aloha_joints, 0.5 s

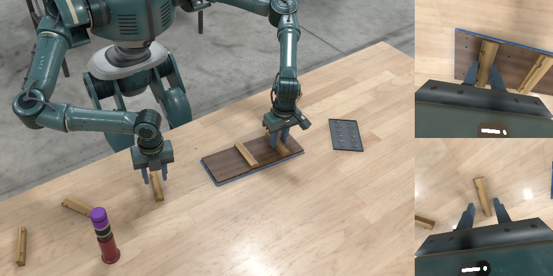R joints 65 39 -76 94 -109 89 -110, 479 -182 47, 0 0 -100, 30 95 0, 42. L joints 83 35 -103 74 -91 72 33, 545 225 31, 0 0 -100, -12 -99 0, 27. Torso joints 354. Base. Camera 1199 -473 949, -60 39 -70, 54 84 1
[1.448, 0.614, -1.801, 1.289, -1.584, 1.262, 0.572, 0.25, 1.136, 0.679, -1.328, 1.633, -1.905, 1.553, -1.921, 0.38, 0.354, 0.000, 0.000, 0.000]

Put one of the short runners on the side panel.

[1.443, 0.610, -1.801, 1.277, -1.578, 1.264, 0.564, 0.00, 1.095, 0.660, -1.354, 1.587, -1.942, 1.494, -1.948, 0.38, 0.354, 0.000, 0.000, 0.000]
